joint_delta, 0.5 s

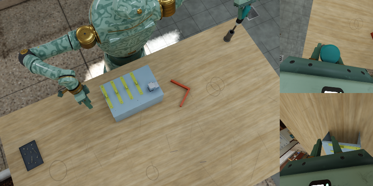R joints 94 95 -55 132 124 -93 -24, 448 -369 214, 46 15 -87, -89 2 -46, 32. L joints 125 112 -73 100 137 -121 29, 350 628 253, 47 0 -88, -1 -100 0, 34. Torso joints 178. Base. Camera 862 -271 1384, -29 13 -95, 43 90 0

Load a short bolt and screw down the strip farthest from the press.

R500501500500500500499500 L471477555479531460531466
